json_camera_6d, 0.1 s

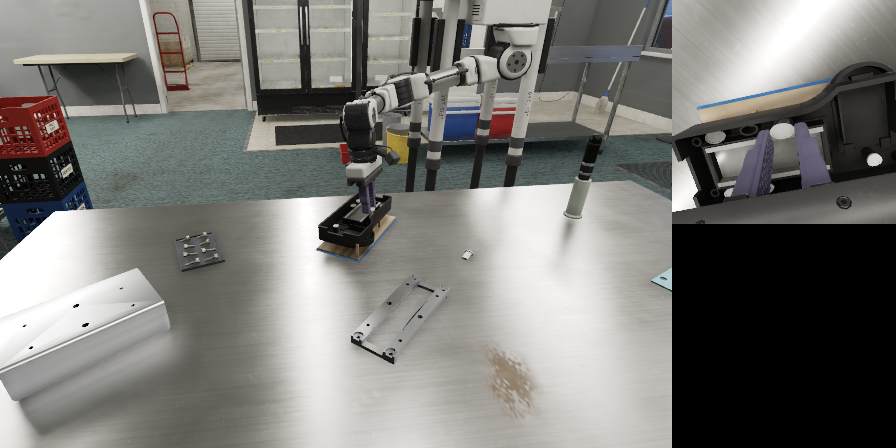R 83 -45 1017, 13 90 42, -46 43 -77, 22. Base. Camera 520, -1 -88 -47
{"arm": {"position": [0.083, -0.045, 1.017], "rotation": [0.877, 0.092, -0.471, -0.462, 0.433, -0.774], "gripper": 0.022}, "base": [0.000, 0.000, 0.000]}

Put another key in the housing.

{"arm": {"position": [0.083, -0.042, 1.019], "rotation": [0.877, 0.092, -0.471, -0.461, 0.433, -0.774], "gripper": 0.019}, "base": [0.000, 0.000, 0.000]}
